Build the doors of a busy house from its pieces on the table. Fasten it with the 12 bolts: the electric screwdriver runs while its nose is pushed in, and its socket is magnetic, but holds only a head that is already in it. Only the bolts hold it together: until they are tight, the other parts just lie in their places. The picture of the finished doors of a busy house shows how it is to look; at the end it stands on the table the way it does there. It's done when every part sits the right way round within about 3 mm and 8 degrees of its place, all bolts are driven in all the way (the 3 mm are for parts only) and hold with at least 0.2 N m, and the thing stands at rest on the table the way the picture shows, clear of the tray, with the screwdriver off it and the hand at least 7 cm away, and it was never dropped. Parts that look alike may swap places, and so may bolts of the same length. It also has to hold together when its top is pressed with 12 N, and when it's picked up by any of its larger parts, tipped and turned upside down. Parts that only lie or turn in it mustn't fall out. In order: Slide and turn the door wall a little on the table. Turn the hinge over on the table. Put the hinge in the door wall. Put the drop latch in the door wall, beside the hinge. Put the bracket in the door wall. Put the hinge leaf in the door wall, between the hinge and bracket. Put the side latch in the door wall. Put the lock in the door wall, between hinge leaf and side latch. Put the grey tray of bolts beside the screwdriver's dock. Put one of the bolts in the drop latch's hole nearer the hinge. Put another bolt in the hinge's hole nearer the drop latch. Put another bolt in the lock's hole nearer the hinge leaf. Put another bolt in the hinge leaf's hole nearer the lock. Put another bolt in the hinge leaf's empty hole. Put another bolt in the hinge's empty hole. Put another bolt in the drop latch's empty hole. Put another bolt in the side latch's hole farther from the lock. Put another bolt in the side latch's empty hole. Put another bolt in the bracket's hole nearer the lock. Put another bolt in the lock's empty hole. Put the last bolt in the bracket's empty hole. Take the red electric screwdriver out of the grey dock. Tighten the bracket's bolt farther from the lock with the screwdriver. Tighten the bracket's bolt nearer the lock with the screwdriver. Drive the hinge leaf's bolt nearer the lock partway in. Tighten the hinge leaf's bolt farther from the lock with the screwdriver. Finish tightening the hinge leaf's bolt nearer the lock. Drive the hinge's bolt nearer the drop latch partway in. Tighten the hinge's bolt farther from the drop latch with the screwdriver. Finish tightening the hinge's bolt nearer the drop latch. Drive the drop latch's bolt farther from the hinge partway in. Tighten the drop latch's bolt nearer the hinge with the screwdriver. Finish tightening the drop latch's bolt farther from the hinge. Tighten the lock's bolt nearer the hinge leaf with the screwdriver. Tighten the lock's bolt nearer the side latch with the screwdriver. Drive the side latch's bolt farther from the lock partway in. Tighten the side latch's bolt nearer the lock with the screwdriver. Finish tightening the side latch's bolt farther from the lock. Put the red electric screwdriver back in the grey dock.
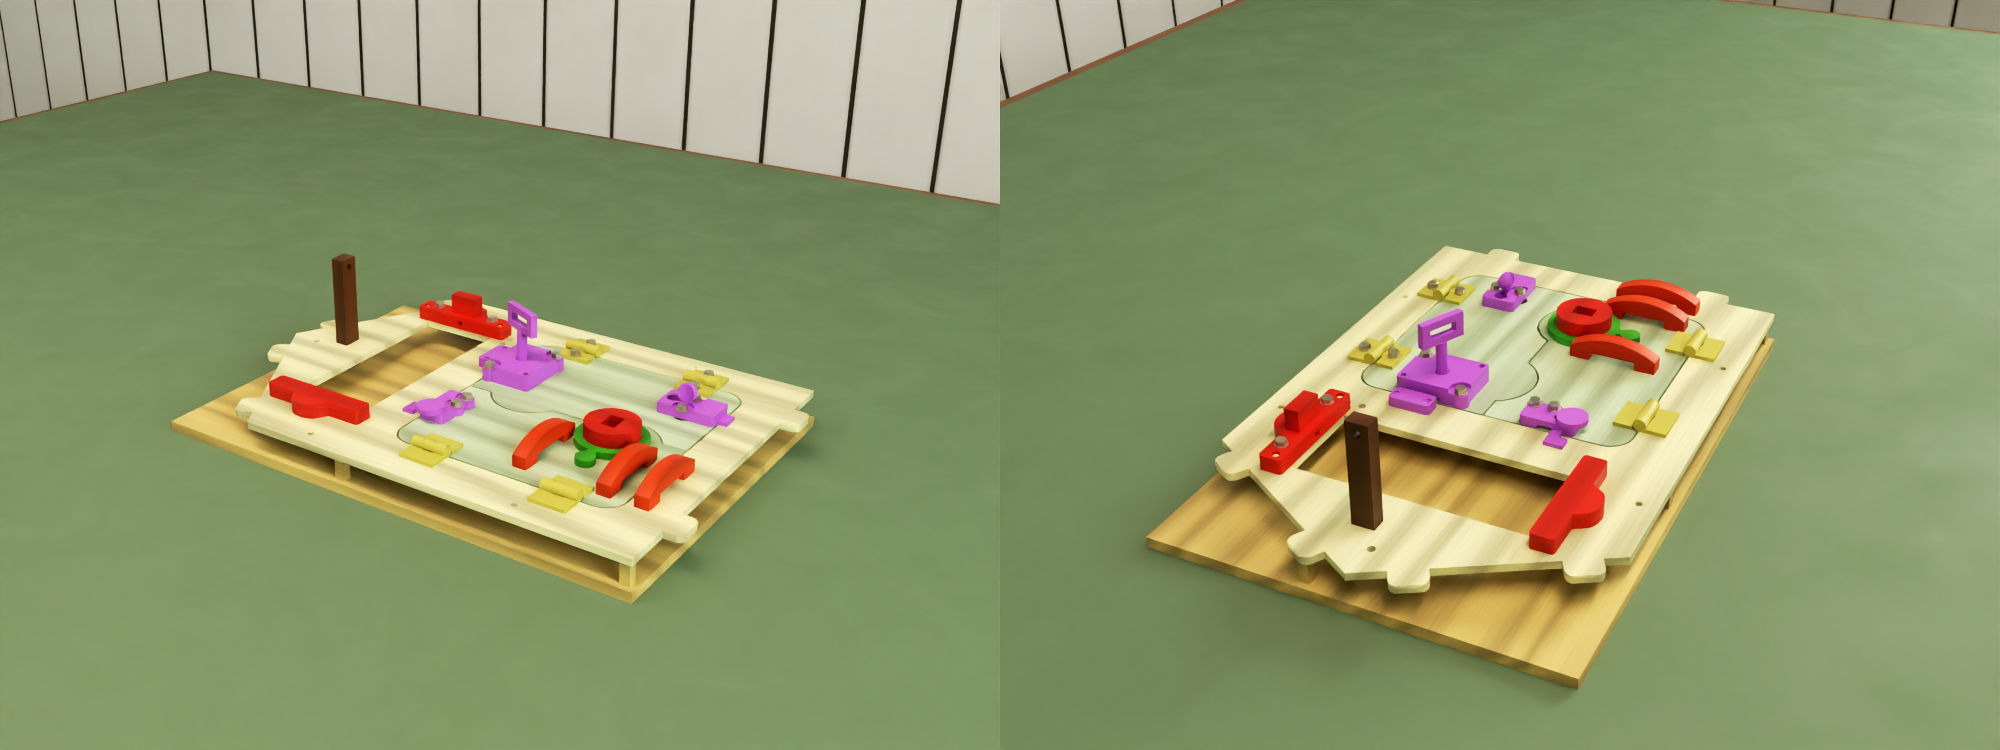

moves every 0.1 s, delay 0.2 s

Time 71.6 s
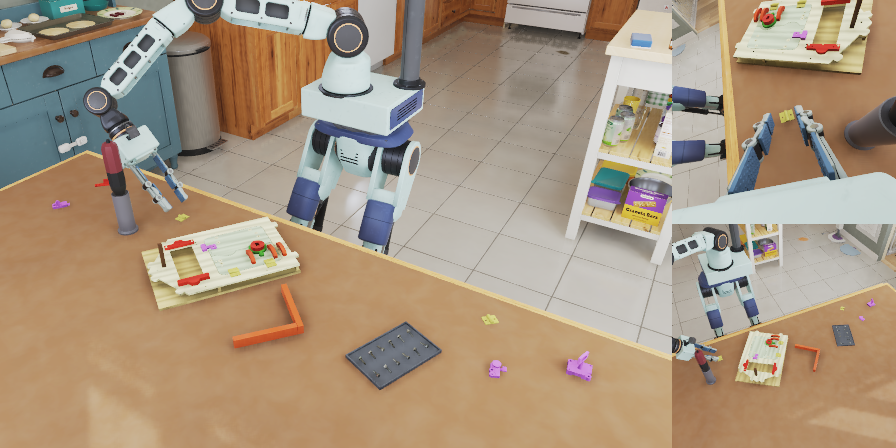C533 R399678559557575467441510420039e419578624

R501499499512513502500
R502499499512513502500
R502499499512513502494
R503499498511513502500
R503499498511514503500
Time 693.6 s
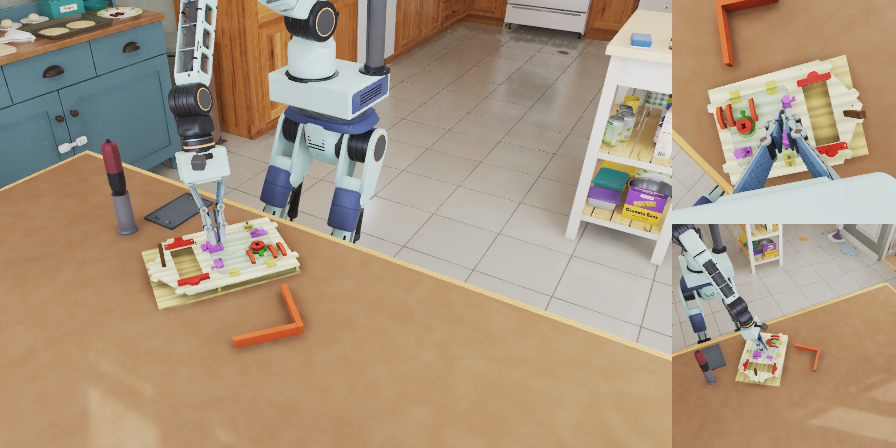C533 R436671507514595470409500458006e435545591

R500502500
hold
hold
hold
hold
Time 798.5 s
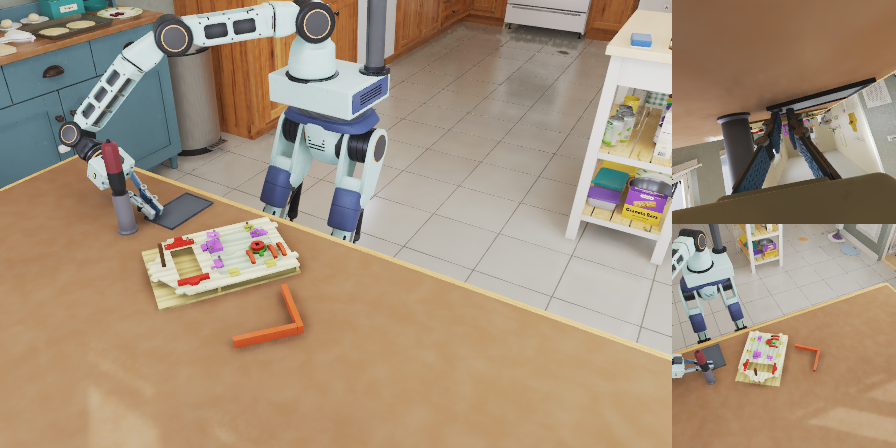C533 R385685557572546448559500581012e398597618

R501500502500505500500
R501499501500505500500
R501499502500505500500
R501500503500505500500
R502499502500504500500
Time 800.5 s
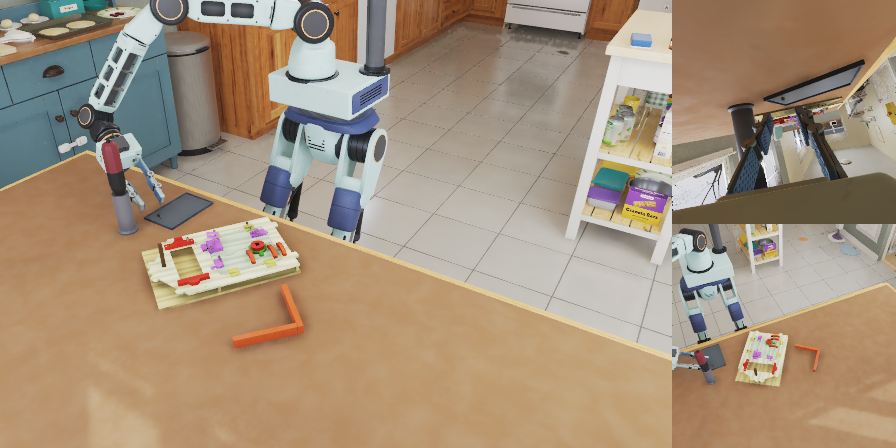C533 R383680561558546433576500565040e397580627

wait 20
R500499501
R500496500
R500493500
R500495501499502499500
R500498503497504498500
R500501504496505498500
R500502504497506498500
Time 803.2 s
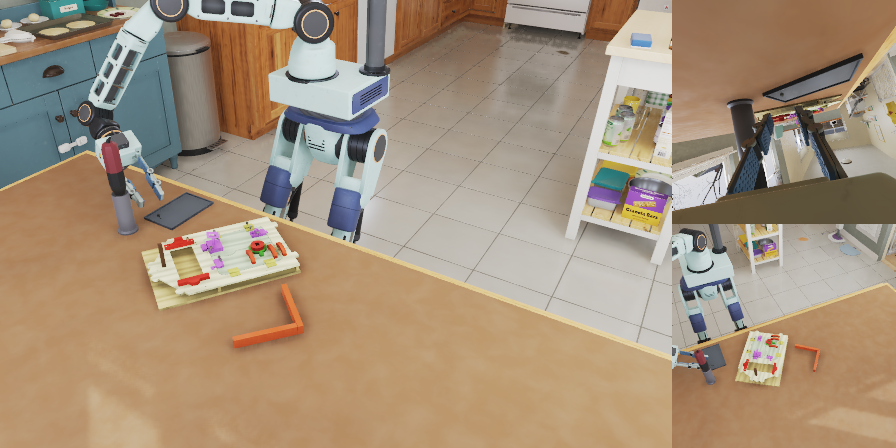C533 R383678561557546432576500564040e397579628

R500503503497505498500
R500503502498503498500
R500504501499502498500
R500504501499502499500
R500503501
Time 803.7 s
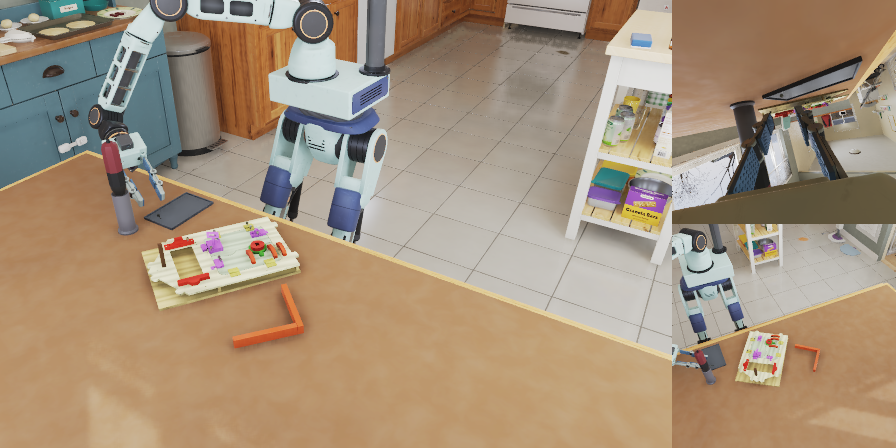C533 R383679563553539425582500557040e396580633

hold
hold
R500500500
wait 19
R500501500500499500470
R501502499
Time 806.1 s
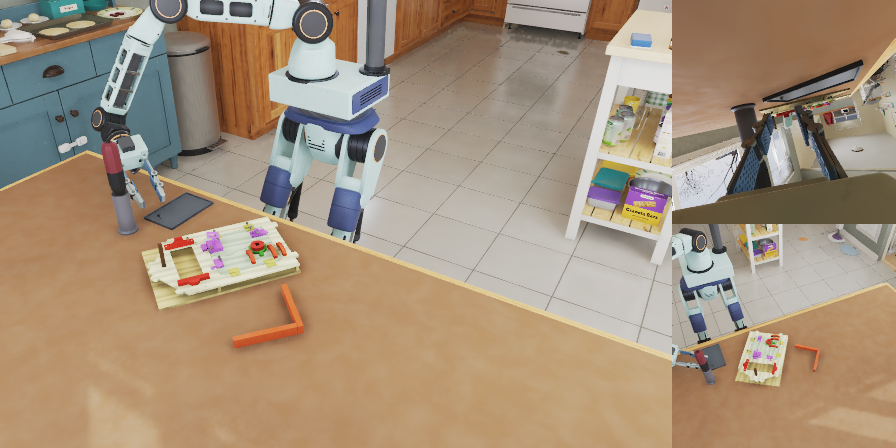C533 R383680563552538423583500556040e395581634

R502504498
R503504497500499500500
R503504497
R503504498500499500500
R502503498
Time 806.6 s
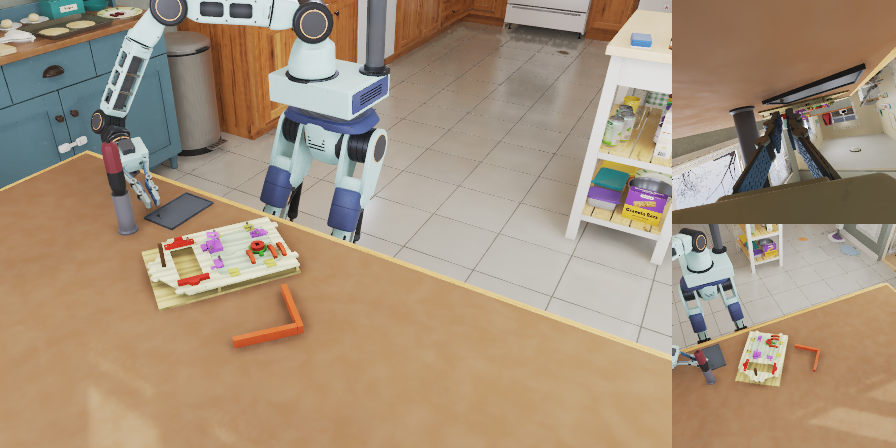C533 R384682562553538424582500557010e395583632

R502503498500499500500
R502504497
R502504497500499500500
R502504498
R502504498
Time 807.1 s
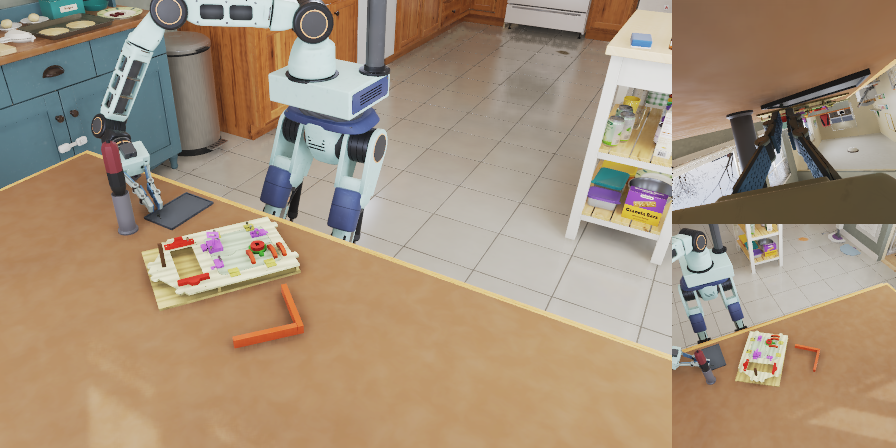C533 R385684561554538425581500559010e395585631

R502504498
R502504498
R502503498
R501502499
hold
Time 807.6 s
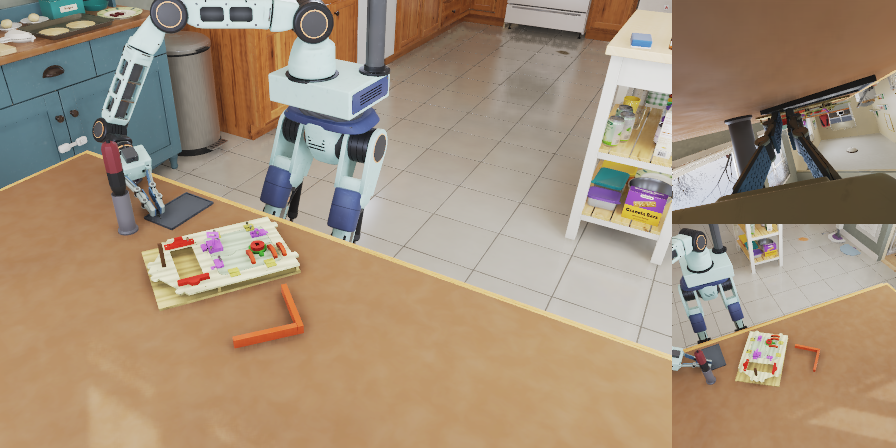C533 R386686560555538425581500559010e395586631

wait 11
R500500499
hold
R501501498
hold
R501502499
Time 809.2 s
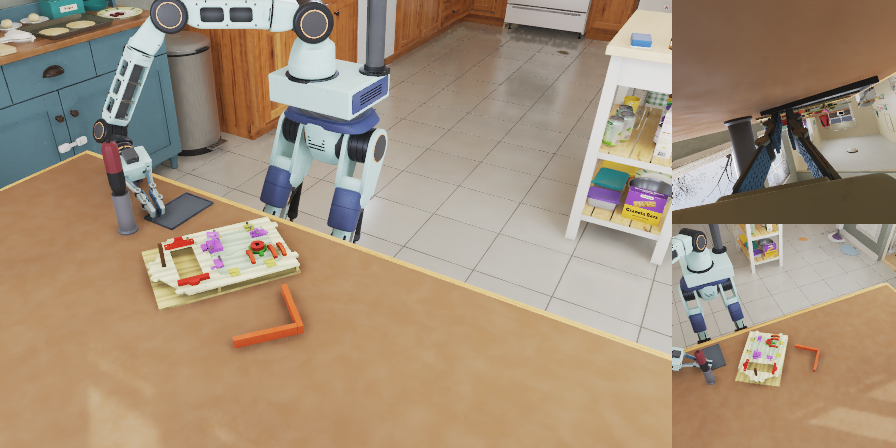C533 R386686560555538425581500559010e395587630

hold
R501502499
hold
hold
R501501500500500500497
hold
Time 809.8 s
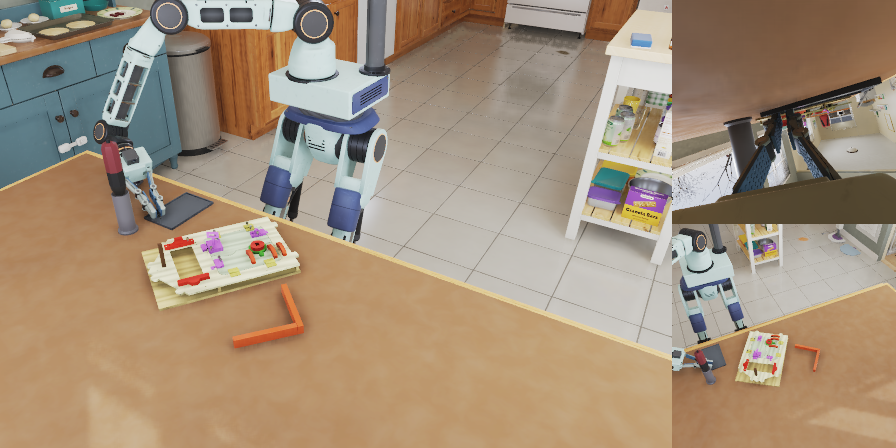C533 R387686559554538425581500559010e395587630

hold
R500502500
hold
R500502499501500500497
hold
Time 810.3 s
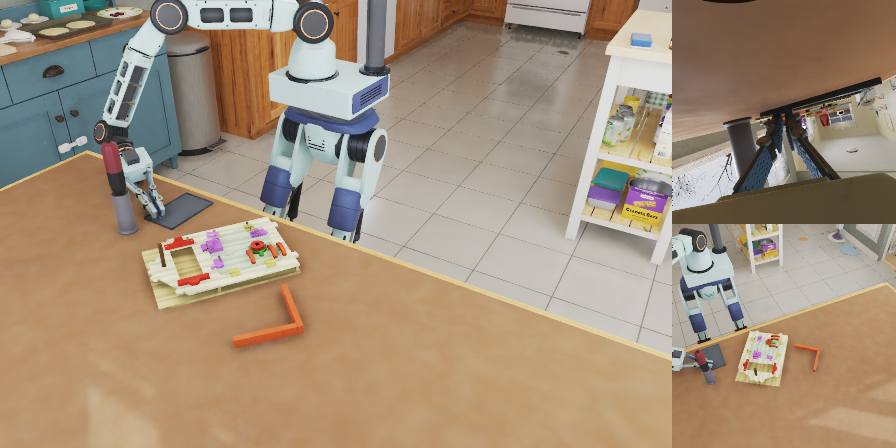C533 R387686559555538425581500559007e395587630

hold
R500502500
hold
hold
Re499501506
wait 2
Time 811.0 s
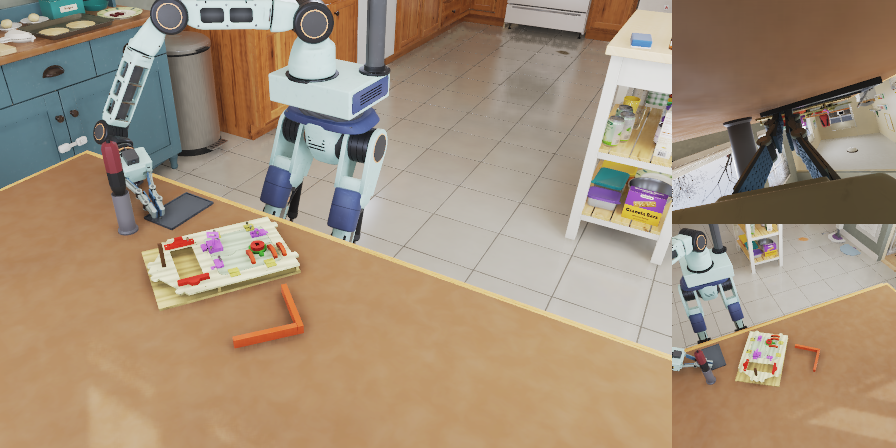C533 R387686559555538425581500559006e395587630

hold
hold
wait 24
R500498500
R501493500
R500484499
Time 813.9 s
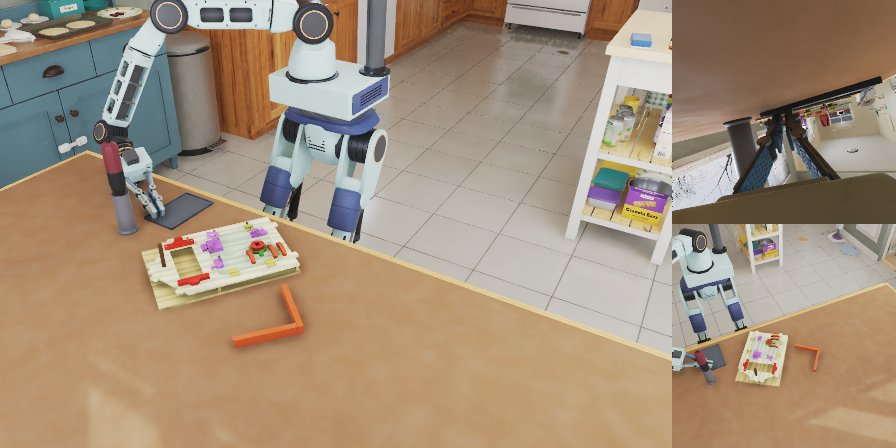C533 R387686559555538425581500559006e395588632

R500475499499499501500
R501465499499498502500
R501456498499496503500
R501451495498493505500
R501449493497491507500
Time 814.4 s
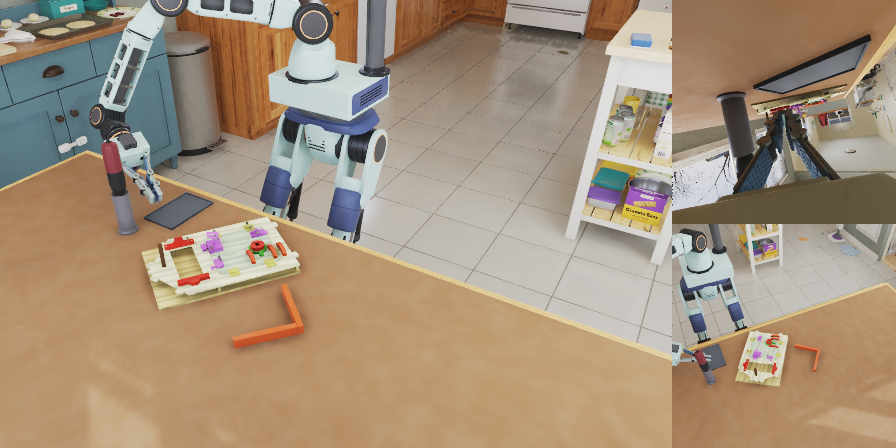C533 R387673559555539426580502560006e396577632

R501451493496489508500
R501456493495487509500
R501462492494486510500
R502467492493485510500
R502472492492486509500
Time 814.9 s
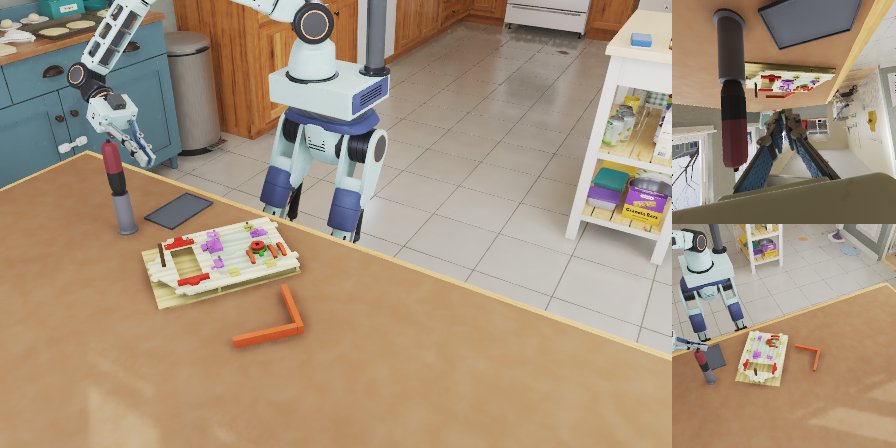C533 R388647555562543435565519574006e403559630

R502476492492486509500
R503479492492486509500
R502481491492487509500
R502483492491487509500
R502484492491486508500
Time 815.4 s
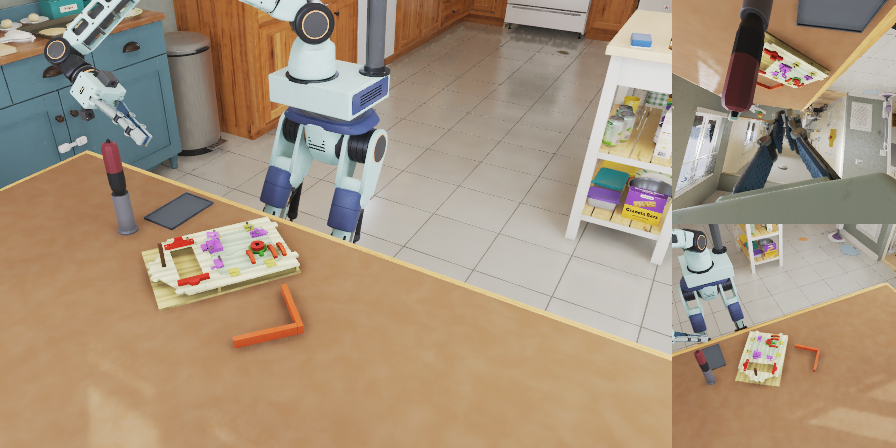C533 R389633550570547446538540583006e406554626

R502487492491487508500
R502489492491487508500
R503490492491487508500
R503491492490487508500
R503492493490487508500
